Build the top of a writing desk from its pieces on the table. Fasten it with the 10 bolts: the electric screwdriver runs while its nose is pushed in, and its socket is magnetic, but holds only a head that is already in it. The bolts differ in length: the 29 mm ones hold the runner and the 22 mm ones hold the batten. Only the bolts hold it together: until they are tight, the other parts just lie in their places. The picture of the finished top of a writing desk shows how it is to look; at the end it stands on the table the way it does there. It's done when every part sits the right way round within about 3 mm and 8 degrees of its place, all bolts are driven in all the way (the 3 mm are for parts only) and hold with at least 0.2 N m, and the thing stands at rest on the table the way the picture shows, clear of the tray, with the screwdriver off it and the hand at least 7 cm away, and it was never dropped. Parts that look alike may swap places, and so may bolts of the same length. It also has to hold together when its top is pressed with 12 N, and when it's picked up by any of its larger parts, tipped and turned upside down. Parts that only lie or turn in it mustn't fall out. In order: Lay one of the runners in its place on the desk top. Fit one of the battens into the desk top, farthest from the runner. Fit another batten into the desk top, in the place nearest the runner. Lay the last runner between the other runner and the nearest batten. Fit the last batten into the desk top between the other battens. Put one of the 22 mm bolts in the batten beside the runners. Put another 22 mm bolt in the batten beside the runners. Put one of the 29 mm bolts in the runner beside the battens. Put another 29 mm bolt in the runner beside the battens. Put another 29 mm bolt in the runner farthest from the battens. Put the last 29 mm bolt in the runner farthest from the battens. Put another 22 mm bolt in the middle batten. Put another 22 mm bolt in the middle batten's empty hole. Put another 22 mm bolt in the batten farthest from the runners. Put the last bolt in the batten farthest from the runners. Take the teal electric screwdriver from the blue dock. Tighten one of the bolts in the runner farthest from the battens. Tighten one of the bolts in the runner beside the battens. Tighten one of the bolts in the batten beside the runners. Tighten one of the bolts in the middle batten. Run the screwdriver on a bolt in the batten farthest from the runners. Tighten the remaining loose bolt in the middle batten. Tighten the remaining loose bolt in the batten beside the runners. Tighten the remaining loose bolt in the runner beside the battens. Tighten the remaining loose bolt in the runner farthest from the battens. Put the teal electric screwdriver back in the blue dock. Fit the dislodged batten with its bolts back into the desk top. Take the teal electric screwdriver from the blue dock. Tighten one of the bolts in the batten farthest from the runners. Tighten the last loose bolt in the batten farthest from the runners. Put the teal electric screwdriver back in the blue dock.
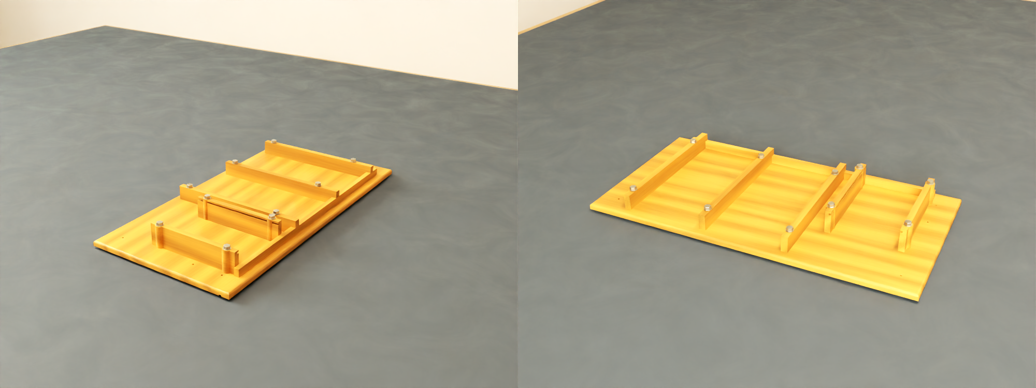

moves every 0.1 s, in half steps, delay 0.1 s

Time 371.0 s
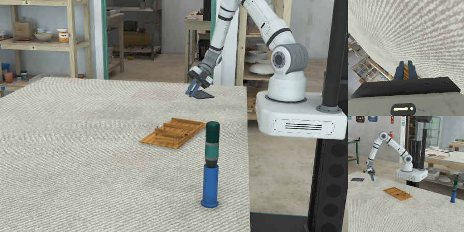C517 R514630741448566446579561498011e569507736

R529506605468554479500
R526510605464554481500
R528514604463554484500
R531514602463552484500
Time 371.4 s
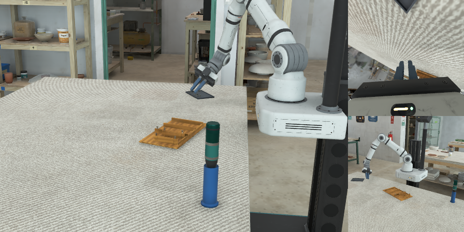C517 R520631764437562453577542453011e577514747

R531516602462552485500
R528518604463552486500
R525520594467548486500
R522520577471540489500
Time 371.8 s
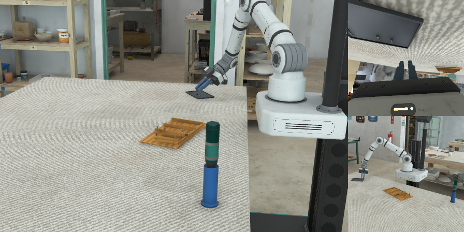C517 R527635787428558462556517419011e585523756

R517522555479530491500
R512522539487520493500
R506516519494512497500
R504512507
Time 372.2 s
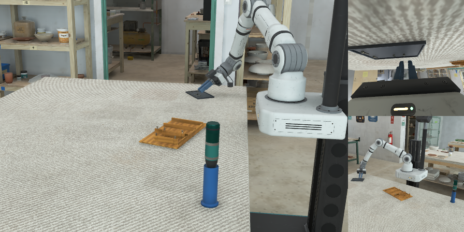C517 R530640798424557468539501408011e589530761

R501506502
hold
hold
hold
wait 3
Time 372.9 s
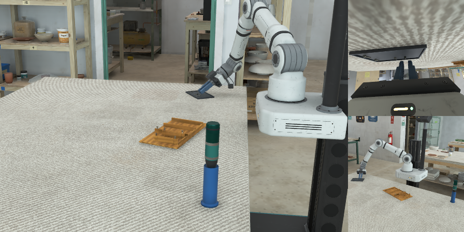C517 R530641799424557469538501408011e590532762

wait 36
R500502500
R500504500
R497506499500498500500
R496508500
R493510499500498500500
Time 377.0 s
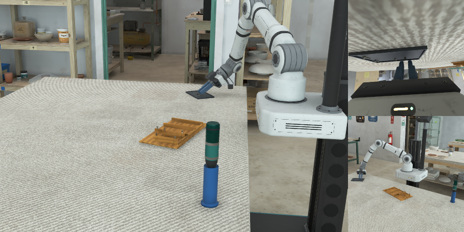C517 R530643799424557469539501408011e589533763

R495508498
R497506499
R498506501
R498506501
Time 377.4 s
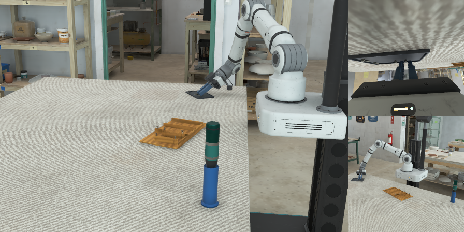C517 R529644799424557468539501408011e589534763

R500506500
R500504500
hold
R500504500500500500489
hold
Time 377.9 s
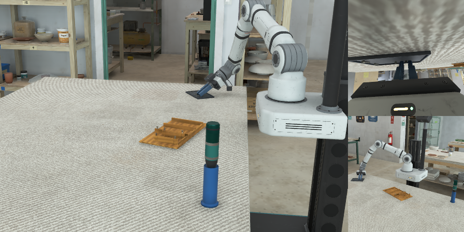C517 R529645799424557468539501408011e589535763

hold
hold
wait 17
R500502500
R499496498501498497500
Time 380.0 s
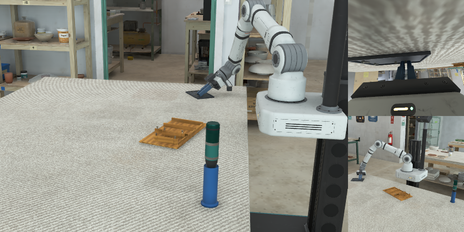C517 R529645799424557468539501408006e589535764

R497488490500496496500
R493480474497492490500
R487474452496488484500
R482472430491480475500
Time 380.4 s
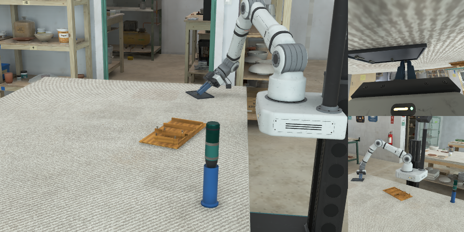C517 R528641793430561463544497410006e586530760

R479472413490474469500
R479474404489470463500
R478474398489470460500
R478474398494470460500
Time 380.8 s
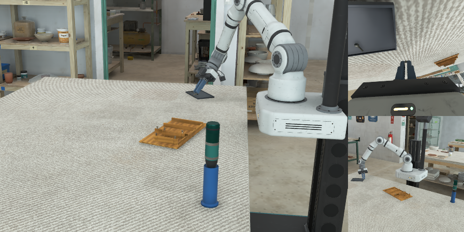C517 R524637776452571449556480420006e578522753

R480478397498470460500
R480484397504472461500
R477490396508472461500
R473490398514474463500
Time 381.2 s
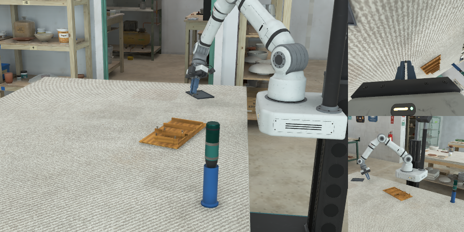C517 R520633753486581443563463432006e566514740

R472492399519474464500
R474496400523474467500
R474500403525474470500
R472502404528476476500
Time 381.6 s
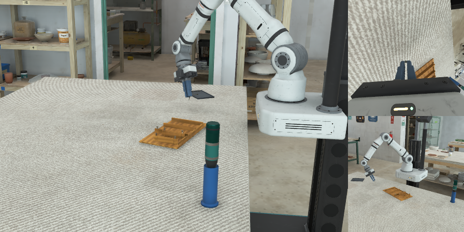C517 R514633730522588458565455439006e550508718

R471502406531476483500
R471502406533476486500
R469502407535478490500
R467500407537478493500
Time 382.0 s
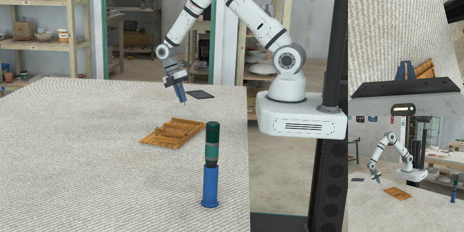C517 R509633713536592482570461440006e544506703

R465496407536478498500
R463498408534476504500
R461500409533476509500
R460502403533476514500
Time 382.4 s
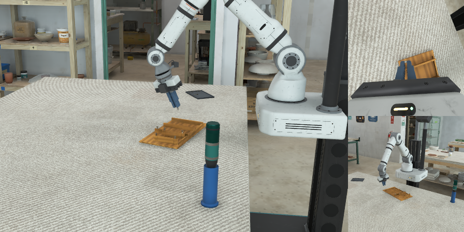C517 R501633693536592514580477445006e539505682

R459504406532478517500
R463508417529480516500
R470512437523484512500
R479516454514488508500
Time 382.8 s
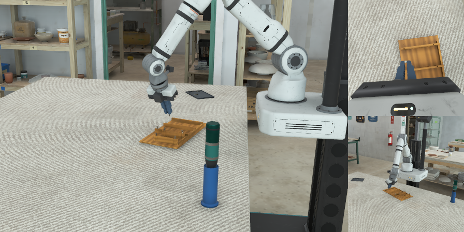C517 R491634674521589541590499456006e537507659

R487516473507492505500
R496514489504496503500
R501510497
hold
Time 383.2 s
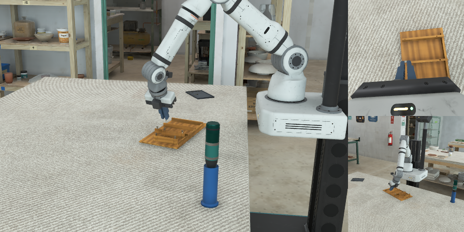C517 R490637670517588545592503460006e536510655

hold
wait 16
R500502500
R499504498
R499506498
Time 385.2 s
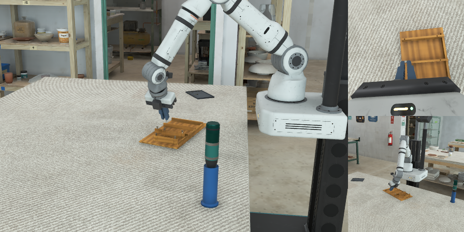C517 R490637670517588545591503460006e535510655

R500506500
R500506500
R502504499
R502504499
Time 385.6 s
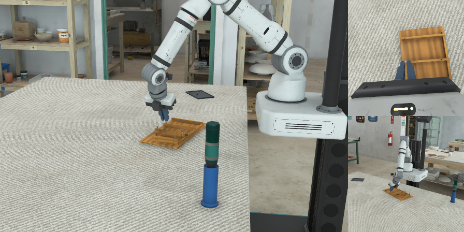C517 R490638670517588545591503460006e535511655

R500504500
R500506500
R500508500
R503508501
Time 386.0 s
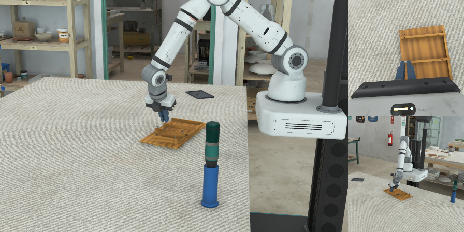C517 R490639670517588545591503460006e534512655

R501508502
R500508500
R500508500
R502506499
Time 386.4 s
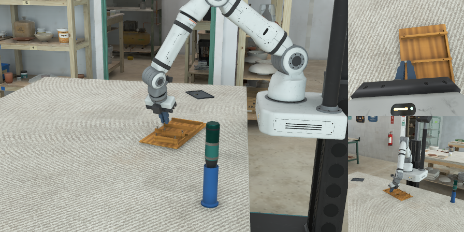C517 R490642670517588545591503460006e533513655

R502504499
R501502502
hold
R499502503
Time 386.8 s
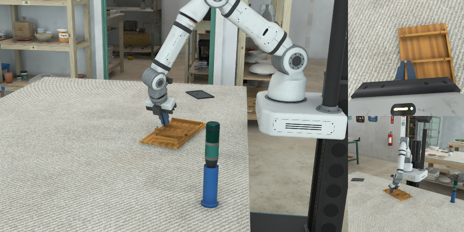C517 R490642670517588545591503460006e533513655

R498502501
R499502498
hold
R502502499
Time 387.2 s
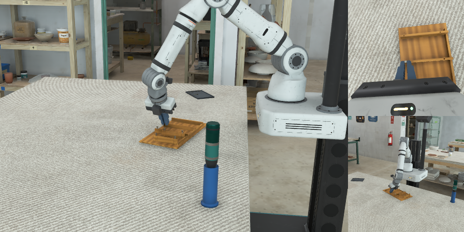C517 R490642670518588545591502460006e533514655

R502502499500500500500
hold
R500502500
hold
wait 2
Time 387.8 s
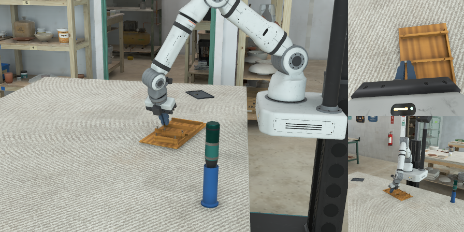C517 R490642670518587545591503460006e533514655

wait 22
R500500500
R500498500500500500514
R498498501500500500505
hold
hold
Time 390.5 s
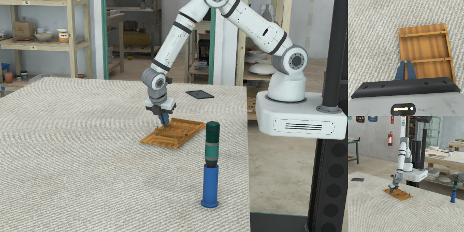C517 R490642670518587545591503460011e533514655

hold
R502492499
R502484499
R500480500
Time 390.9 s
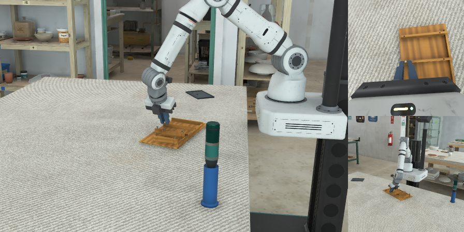C517 R490641670518587545591503460011e533513655

R500482500
R500484500
R503484501
R505484509497502499500
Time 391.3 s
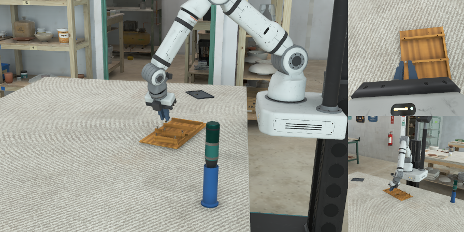C517 R490637670518587545592503460011e535511655

R507480521495506498500
R512480542488512495500
R520486560483516494500
R526492579479520491500
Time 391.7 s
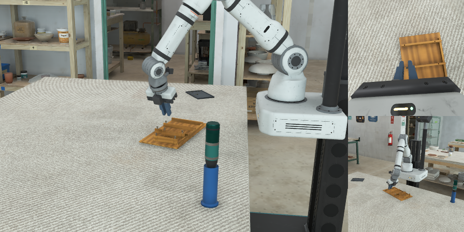C517 R492634676522590539589498454011e537507660

R532498590476522490500
R531498593474524489500
R531496593472524490500
R529496594472524495500
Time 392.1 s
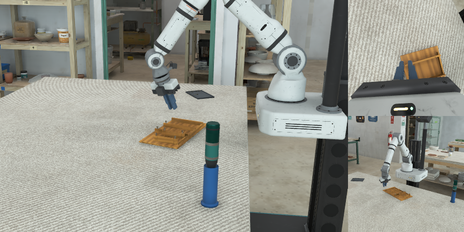C517 R499633695533593517580482442011e538505677

R530498595472522499500
R530498595472522504500
R529498594470522508500
R527498595471522509500
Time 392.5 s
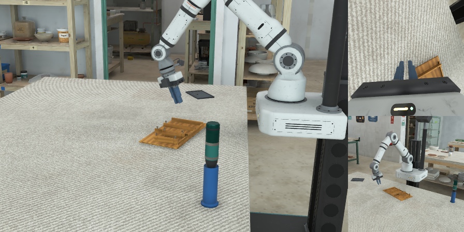C517 R505633714534594491569469435011e542505696

R523498595472522511500
R519498597474522515500
R520498599473522517500
R519500601478522522500
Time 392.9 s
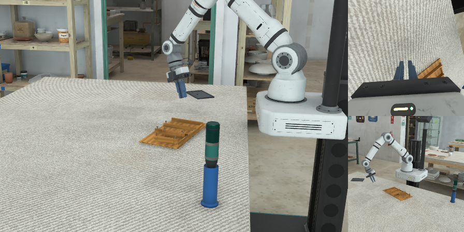C517 R510633737519591464561460431011e550509720

R515500601481522524500
R516500599483522528500
R517502596485522531500
R519500599486524533500
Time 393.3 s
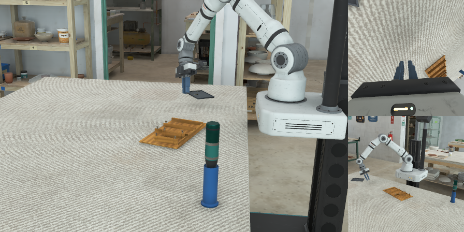C517 R513633756497588452557462427011e557513732

R519496601489524534500
R520500603493524533500
R520506603498524533500
R517514605503524535500
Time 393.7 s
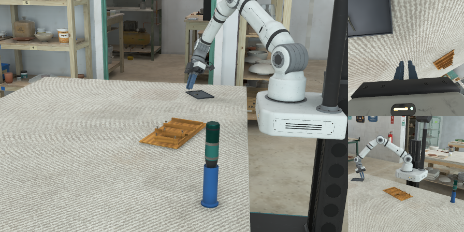C517 R517633780464579450552472419011e571521749

R513520607506526536500
R514520609510526535500
R517520609512526534500
R516518599511524533500
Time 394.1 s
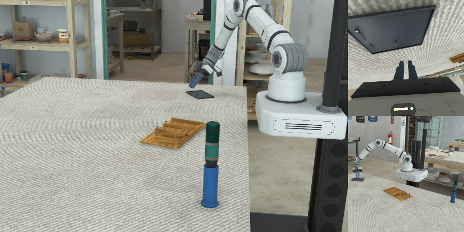C517 R520636804437568463541489409011e581532760

R513520585509522529500
R507520562507516521500
R505520543505510513500
R503516521502506508500
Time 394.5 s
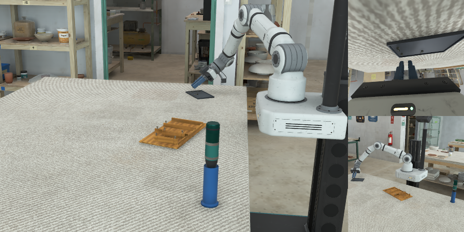C517 R522639817424559474532499405011e586540765

R501514506
hold
hold
hold
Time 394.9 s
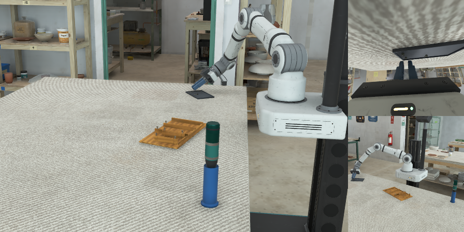C517 R522642819422557476530500405011e587544766

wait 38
R497502499
R496504497500502500500
R495506496
R495506496500502500500
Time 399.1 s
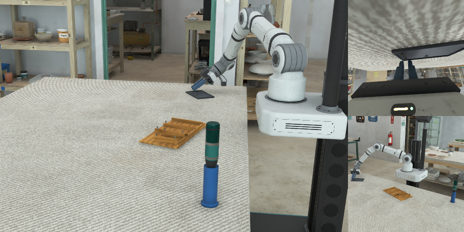C517 R522642819421557477529500404011e587544766

R496506497500502500500
R496504497500504500500
hold
R499500498502504499500
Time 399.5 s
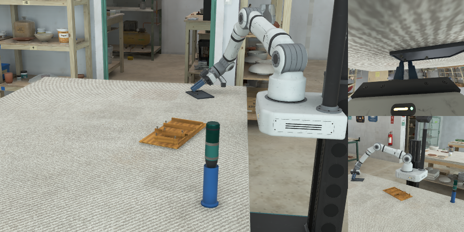C517 R521643818421557478527500404011e586544766

R501502497502510499500
R502500495500520500500
R503500496500516500500
R502502499500506500500
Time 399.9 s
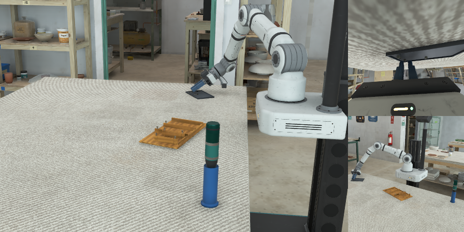C517 R521643818419558487517501401011e586539765

R501504502
R501506502500498500500
R500504500500496500500
R497506499
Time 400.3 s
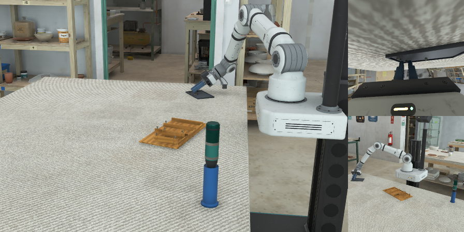C517 R521644818419558486518501402011e586540765

hold
hold
R500502500500500500489
hold
hold
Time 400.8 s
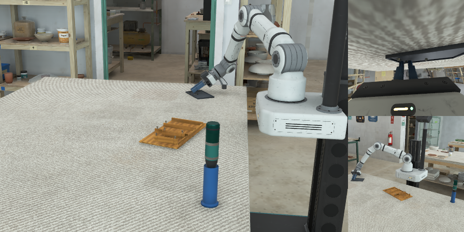C517 R521645818419557485519501402011e586541765

hold
hold
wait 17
R499496498499500498500
R500488491498498497500
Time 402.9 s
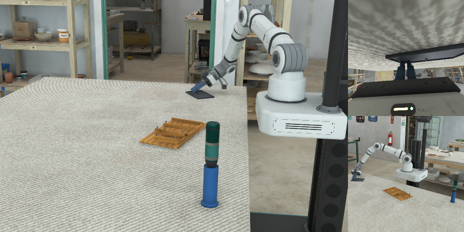C517 R521645818420557485519500402006e586541765

R501480477498494492500
R501474456495488487500
R500472429490482478500
R499470407489476472500
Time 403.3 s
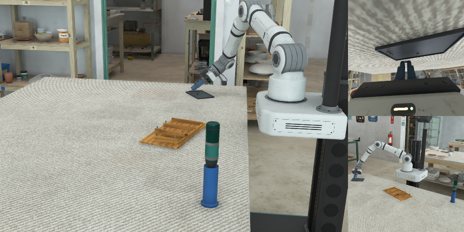C517 R521640809427564477526495404006e584532761

R496470395487470468500
R496472390485468465500
R498476389487468464500
R499478386490468465500
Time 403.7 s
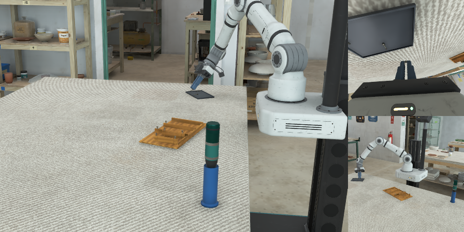C517 R521635789448575459541480411006e579523754

R501482385494470464500
R501488387500470463500
R503494391506470465500
R502496392510472465500
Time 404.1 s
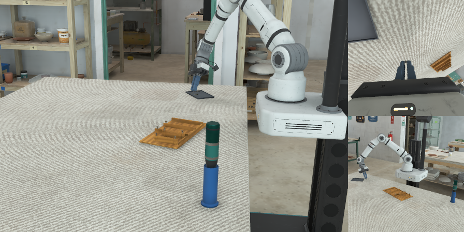C517 R521633764479584450552466421006e570514742

R500498393513472465500
R498498394514472467500
R499496395516472471500
R499492395518472474500
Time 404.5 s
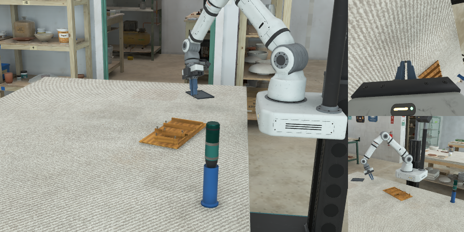C517 R522633742510590457558460429006e560506727

R497492396522472478500
R498496401525472484500
R499500402527472487500
R500502402528474489500
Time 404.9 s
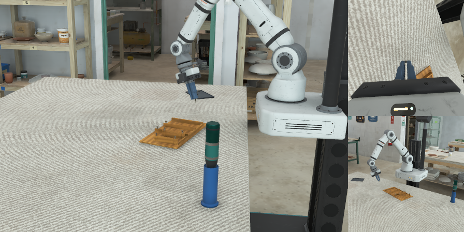C517 R522632718532593481568464436006e551499704

R499500400527474492500
R496496402528472493500
R491498402528472496500
R489500401526472502500
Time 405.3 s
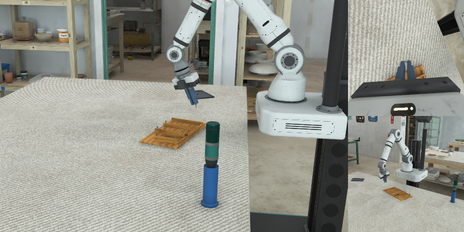C517 R521631697537592508579473444006e548496683

R488502399524470507500
R487504398522470511500
R488508399523470512500
R488510404521472513500
